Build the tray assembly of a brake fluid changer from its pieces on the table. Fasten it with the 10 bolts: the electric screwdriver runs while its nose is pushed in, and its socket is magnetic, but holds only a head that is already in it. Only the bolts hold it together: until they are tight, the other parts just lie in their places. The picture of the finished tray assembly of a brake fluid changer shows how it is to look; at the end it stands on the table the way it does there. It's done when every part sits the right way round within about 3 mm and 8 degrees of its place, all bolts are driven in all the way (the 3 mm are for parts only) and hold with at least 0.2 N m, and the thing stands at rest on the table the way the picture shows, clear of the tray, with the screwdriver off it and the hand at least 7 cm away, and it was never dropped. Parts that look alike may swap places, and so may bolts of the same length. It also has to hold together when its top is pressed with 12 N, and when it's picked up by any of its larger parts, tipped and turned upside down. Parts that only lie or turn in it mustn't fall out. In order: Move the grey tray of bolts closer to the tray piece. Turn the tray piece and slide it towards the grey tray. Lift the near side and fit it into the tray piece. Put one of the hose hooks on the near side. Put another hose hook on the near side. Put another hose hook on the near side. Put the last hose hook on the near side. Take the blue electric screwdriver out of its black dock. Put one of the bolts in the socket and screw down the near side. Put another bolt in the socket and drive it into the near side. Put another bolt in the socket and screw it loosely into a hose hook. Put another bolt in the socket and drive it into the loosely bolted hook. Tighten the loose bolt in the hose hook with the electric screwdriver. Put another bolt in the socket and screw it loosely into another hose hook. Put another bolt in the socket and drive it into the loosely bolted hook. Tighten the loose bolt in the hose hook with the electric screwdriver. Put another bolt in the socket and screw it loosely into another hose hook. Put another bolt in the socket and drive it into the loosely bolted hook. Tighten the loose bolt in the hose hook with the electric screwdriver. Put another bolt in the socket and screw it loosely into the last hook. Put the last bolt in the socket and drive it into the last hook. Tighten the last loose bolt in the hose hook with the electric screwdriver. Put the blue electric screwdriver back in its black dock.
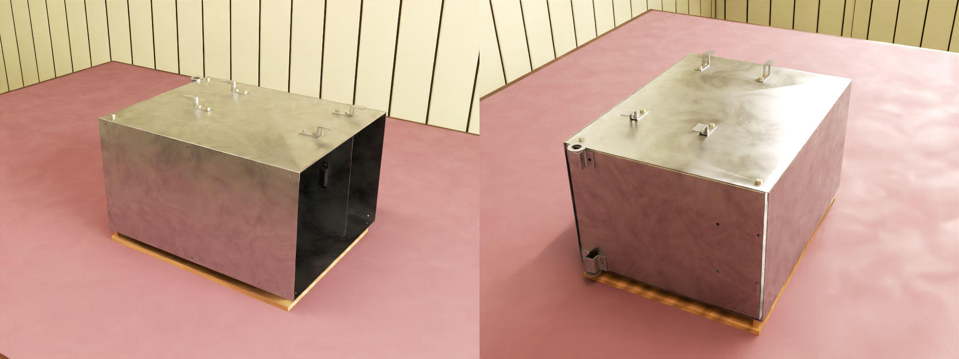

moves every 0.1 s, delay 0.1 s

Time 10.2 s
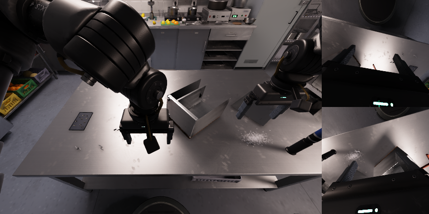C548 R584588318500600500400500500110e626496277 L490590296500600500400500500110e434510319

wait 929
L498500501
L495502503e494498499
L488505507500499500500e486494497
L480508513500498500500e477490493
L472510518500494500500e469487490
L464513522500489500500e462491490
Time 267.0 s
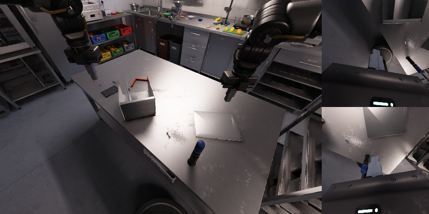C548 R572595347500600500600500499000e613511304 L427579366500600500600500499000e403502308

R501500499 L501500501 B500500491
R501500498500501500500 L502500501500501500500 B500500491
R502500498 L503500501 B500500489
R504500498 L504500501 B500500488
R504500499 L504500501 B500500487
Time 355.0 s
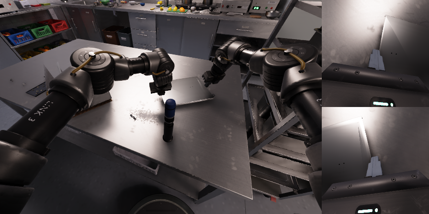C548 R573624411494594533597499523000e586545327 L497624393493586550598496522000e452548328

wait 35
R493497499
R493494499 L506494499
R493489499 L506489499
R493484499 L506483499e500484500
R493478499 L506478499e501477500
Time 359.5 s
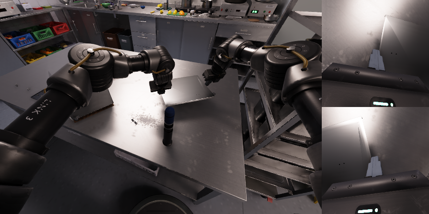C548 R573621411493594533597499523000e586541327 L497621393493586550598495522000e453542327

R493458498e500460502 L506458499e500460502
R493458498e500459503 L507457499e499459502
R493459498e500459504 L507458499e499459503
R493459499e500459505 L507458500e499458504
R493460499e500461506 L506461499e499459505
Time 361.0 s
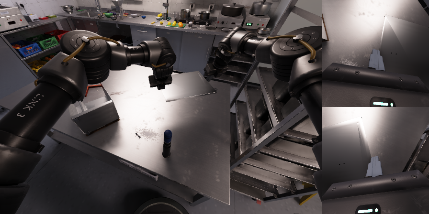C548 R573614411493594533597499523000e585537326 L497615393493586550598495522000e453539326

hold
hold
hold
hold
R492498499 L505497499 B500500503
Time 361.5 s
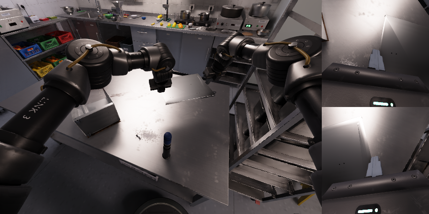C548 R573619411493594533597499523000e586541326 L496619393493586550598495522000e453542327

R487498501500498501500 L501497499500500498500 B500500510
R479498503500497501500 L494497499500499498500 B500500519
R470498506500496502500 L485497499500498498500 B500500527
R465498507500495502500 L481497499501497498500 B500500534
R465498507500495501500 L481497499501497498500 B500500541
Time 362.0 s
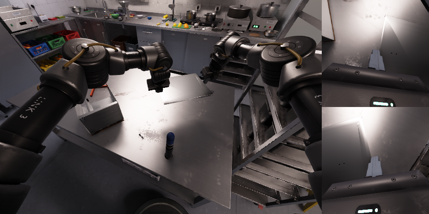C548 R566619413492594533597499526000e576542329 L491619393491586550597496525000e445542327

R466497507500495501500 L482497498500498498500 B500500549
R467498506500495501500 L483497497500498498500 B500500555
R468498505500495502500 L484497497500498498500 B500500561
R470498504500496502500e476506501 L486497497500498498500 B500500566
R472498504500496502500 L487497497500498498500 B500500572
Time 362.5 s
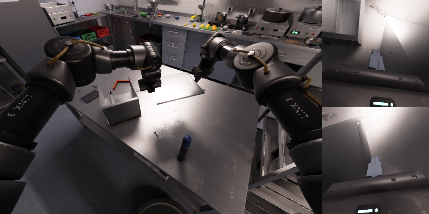C548 R554618417490594532595499532000e560547331 L480619392488586549595496530000e436541327

R473498503500496501500e480506500 L489497497501498498500 B500500576
R475498502 L491498497501498498500 B500500578
R479497501500497501500 L494497498 B500500581
R482498500 L497496498500500498500 B500500583
R485499499500497502500e496499500 L499497498500500498500 B500500584
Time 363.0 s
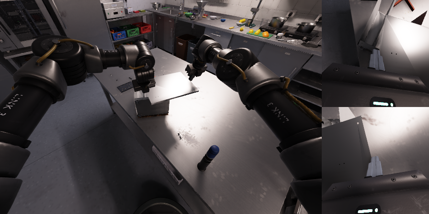C548 R546618419489594532593499536000e552550331 L473618391486586549594495534000e429541326

R487498499 L501497498 B500500584
B500500583
L507497499 B500500582
R497498497 L510497500 B500500579
R500498497500500502500 L512497500 B500500576
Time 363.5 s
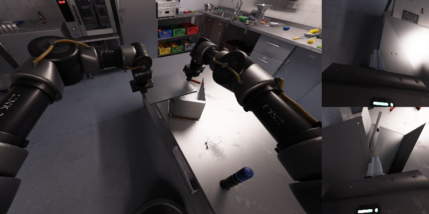C548 R544618420489594531593499537000e555550329 L471619391486586548593495535000e432541328

R503498496 L515497500501502498500 B500500572
R505498495500501501500 L517497501501503498500 B500500568
R507498495500501501500 L519497501 B500500563
R509499494500501502500e516492500 L520497501500503498500 B500500556
R513499493500501502500 L524497502500504498500 B500500550
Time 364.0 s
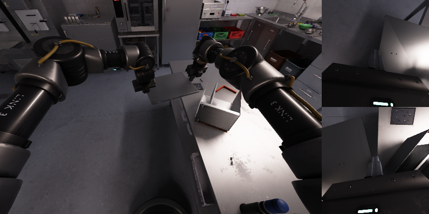C548 R548618419490594532594498534000e560547330 L475619392487586549594495534000e435541329

R516498492500502502500 L526497502501505498500 B500500544
R517498492500502502500 L527498501501505499500 B500500536
R518498491499502502500e524494498 L528497501501504499500 B500500528
R520499490499503502500 L530497502501504498500 B500500520
R522498489499503502500 L532497502501505498500 B500500512
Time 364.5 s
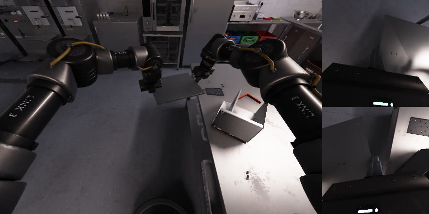C548 R560618416491594533596499529000e573543329 L485619393489587549596496528000e444542328

R522497489500503502500 L533497501501506498500
R520498489500503502500 L531497500501505498500
R514499491499502502500 L525497499501504498500
R505498494e510501498 L517497499
R498498496 L510498500
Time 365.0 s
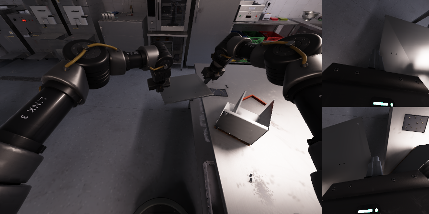C548 R571618412493594534597499523000e584540327 L495618393493587549597495523000e451543327

L507498500
hold
hold
hold
hold
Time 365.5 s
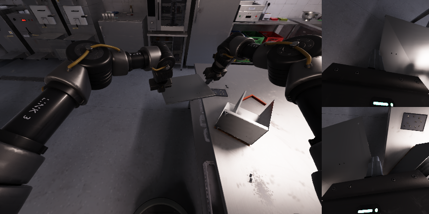C548 R573619411493594533597499523000e586540326 L497619393493587549597495522000e453543327

hold
hold
B503500500
B509500501
R492499500 L505498501 B516500502
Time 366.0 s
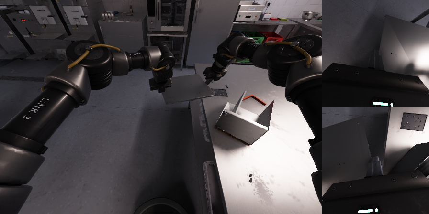C548 R573618411493594533597499523000e586540327 L497619393493587549597495522000e453543327

R490500502 L504499502 B523500502
L503500503 B529500503
R491500502 B535500504
R491499500 L504498500 B541500504
B547500504
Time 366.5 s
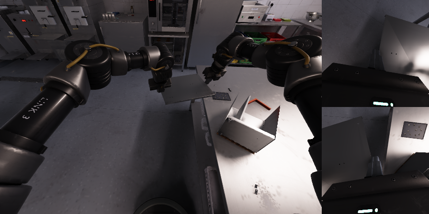C548 R572618412493594533597499523000e585541327 L496619393493587550597495522000e452543327

R491500501 B551500505
R491500501500498501500 L504499501 B556500506
R490500501 B559500506
L504498501501500498500 B562501507
R491498499 B565501507
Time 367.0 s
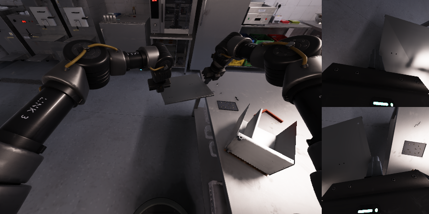C548 R571619412493594534597498524000e584541327 L495619393493587550597495522000e451543327

B567500505
R494499499 L507498500 B568500504
B567500507
R492498499 L506497499 B567501508
L504497499 B565501507
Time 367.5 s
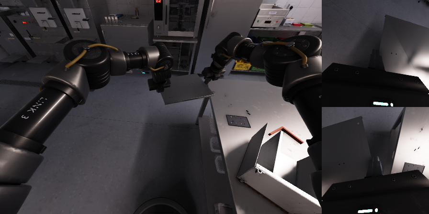C548 R571619412493594534597498524000e584541327 L495619393492586550597495523000e451543327

R490497498 B563500505
R494498497 L507498499500502498500 B560500504
L510496498 B558500506
R495498498 L508497499 B553500506
L506497499 B548500504
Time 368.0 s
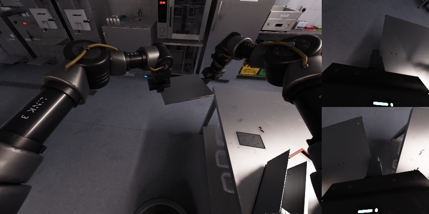C548 R571619412494594533597498524000e584541329 L495619393493587549597495522000e451543330

R492497497 B544500505
R493496496500499502500 B538500504
L507496498 B531500504
R495497497 L509496497 B525500502
R496497496 L509496497 B519500502
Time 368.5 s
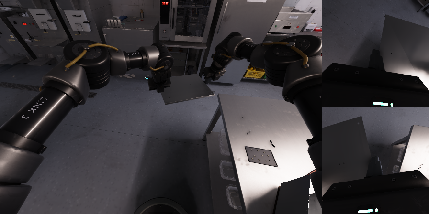C548 R571619411493594533597499524000e585540326 L495619393493587549597495522000e452543327

R496497496 L509497498 B511500501
R495497496500500502500 L508497498 B504500500
R496496495 L509496497501502498500
B501500500
hold
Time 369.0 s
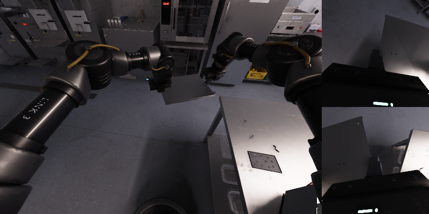C548 R573618411493594533597499523000e586540327 L497619393493587550597495522000e453543327

B502500500
B503500500
B504500500
B504500500
B505500500
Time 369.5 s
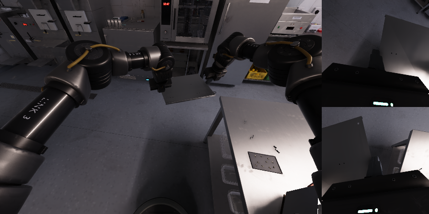C548 R573619411493594533597499523000e586540326 L497619393493587550597495522000e452543327

R493498499 B505500500
B506500501
R492499500 L505498499 B506500501
B507500501
R492498499 B507500501
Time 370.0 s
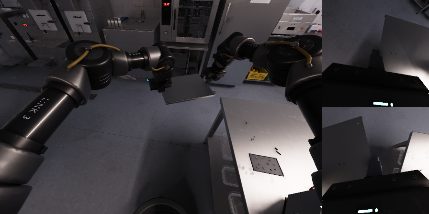C548 R572619411493594533597499523000e586540327 L496619393493587550597495522000e452543327

B508500501
B508500501
B509500501
B509500501
B510500501
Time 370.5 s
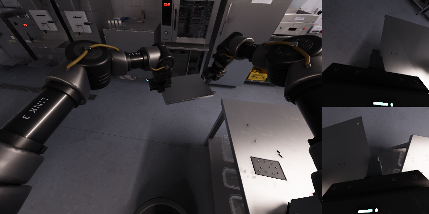C548 R572618411493594534597499523000e585540327 L496619393493587550597495522000e452543328

B510500501
B510500501
B510500501
B511500501
B511500501
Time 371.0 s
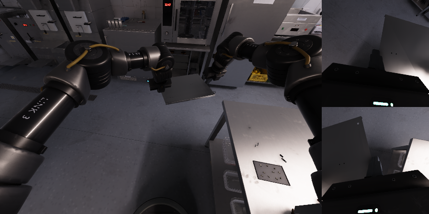C548 R572618411493594533597499523000e585540327 L496619393493587550597495522000e452543328

B511500501
B511500501
B511500501
B511500501
B511500501
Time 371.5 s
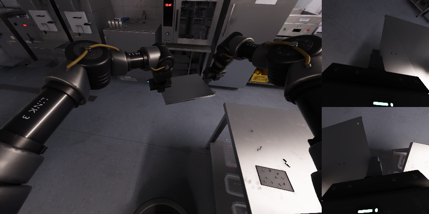C548 R572618411493594533597499523000e586540326 L496619393493587550597495522000e452543327

B511500501
B511500501
B511500501
B511500501
B510500501
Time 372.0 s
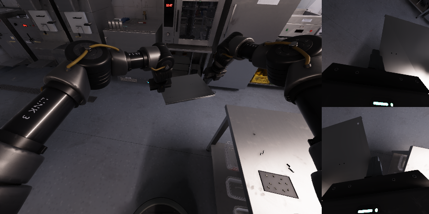C548 R572618411493594533597499523000e585540327 L496619393493587550597495522000e452543328

B510500501
R493498498 B510500501
B510500501
B510500501
B509500501
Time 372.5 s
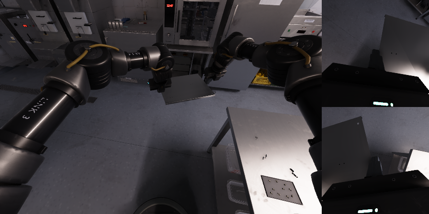C548 R572618411493594534597499523000e586540327 L496619393493587550597495522000e452543328

B509500501
B508500501
B508500501
R495498498 L508497500 B507500500
B507500500
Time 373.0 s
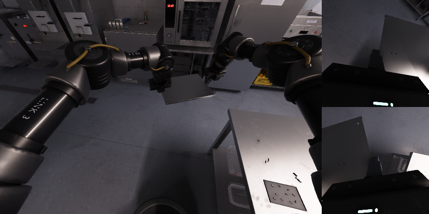C548 R572618411493594533597499523000e586540326 L496619393493587550597495522000e452543327

B506500500
B506500501
R491498499 L505498498 B505500501
B505500501
R493498498 L506497499 B504500500
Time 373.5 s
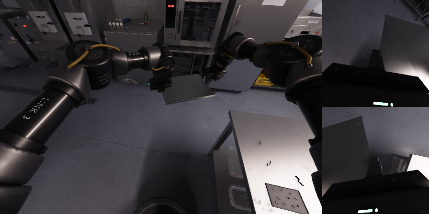C548 R573618411493594534597499523000e586540326 L496619393493587550597495522000e452543327

B503500500
L508497499 B503500500
hold
B502500500
hold
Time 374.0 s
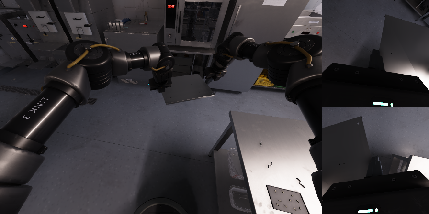C548 R573618411493594533597499523000e586540326 L496619393493587550597495522000e452543327

B500500499
R495499498 L508498499 B500500496
R500498496500500501500 L513497499501502498500 B500500490
R507498494500501501500 L519497499501503499500 B500500484
R512498492500501502500 L524498499501504499500 B500500478
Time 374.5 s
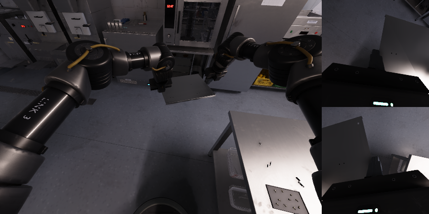C548 R575618411494594534598498522000e590540325 L498619393494586550598495521000e456543327

R514498490500502502500 L526498498501504498500 B500500472
R514498490500502502500 L526497498501504498500 B500500466
R512498491499502502500 L524497498500504498500 B500500461
R511498491499502502500 L523497498500504498500 B500500456
R510498491 L522498498501504498500 B500500451
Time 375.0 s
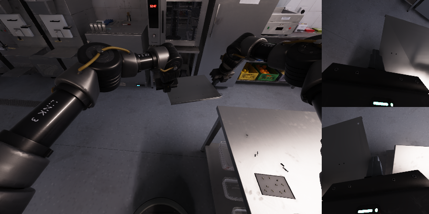C548 R584619407496594534599499517000e599539321 L507618393496587550599495516000e464544325

R511498490500501502500 L523498498501504499500 B500500446
R511498490500501502500 L523498497501504499500 B500500442
R510497491500502501500 L522498496 B500500437
R508497492 L520498496501503498500 B500500434
R506497492499501502500 L519498497501503498500 B500500430
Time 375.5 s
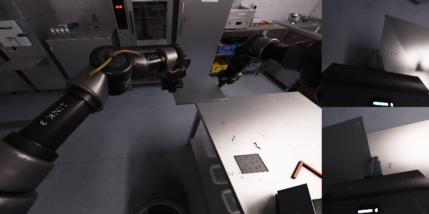C548 R591619403497594534599499513000e604538319 L513619393498587550599496513000e467545323

R505497492499501502500 L518497498501504498500 B500500427
R505497492500501502500 L518497497 B500500423
R504498493500501502500 L517497497501503498500 B500500421
R503498494 L516498496 B500500419
R501497495500500501500 L514498497501503498500 B500500417
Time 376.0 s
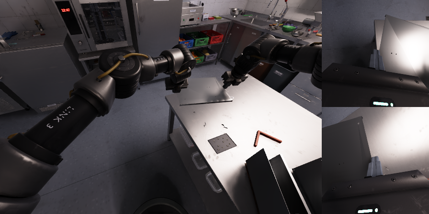C548 R597619400498594534600499510000e612537313 L520619392500587550599495509000e476546321

R499497495500500501500 L512498497 B500500415
R499497495 L512497497 B500500414
R499497496 L512497497501502499500 B500500413
R498497497 L511497497 B500500413
R495497498500500502500 B500500413
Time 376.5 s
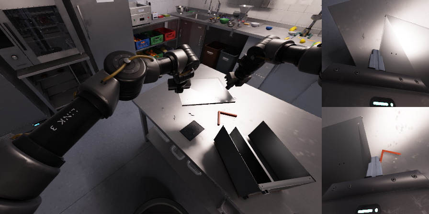C548 R601619398498594534600499509000e612537315 L523619392500587550600495508000e476547319

B499500414
R491497499500499501500 B500500416
R490497500 L503497498 B500500416
R490497501 L503498499 B500500417
R489498502 L502498500500501498500 B500500420
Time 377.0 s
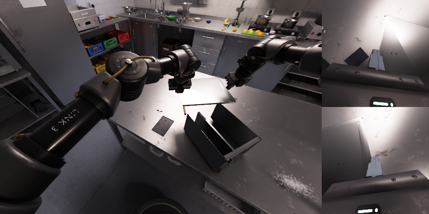C548 R601619398499594534600498508000e615537312 L523618391500586550600496507000e479547320

R487497502500498502500 L500498499500500498500 B500500423
R484497504500497502500 L498497499 B500500427
R482497504 L496497499501500498500 B500500430
R481497505500497501500 L495497500501499498500 B500500433
R482497505 L495498500 B500500436
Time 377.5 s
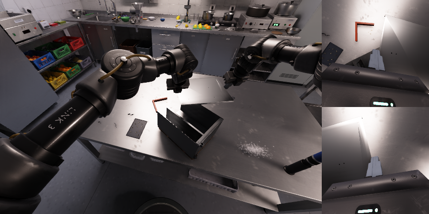C548 R597619400498594534599499510000e611537314 L519618392499586550599495509000e475546322

R482498505500497502500 L496498500500500498500 B500500440
R481498505500497502500 L495498500500499498500 B500500445
R478498506500497502500 L492498500 B500500451
R476497508500497501500 L490498500500499498500 B500500456
R474497508500496501500 L489498500500499498500 B500500461
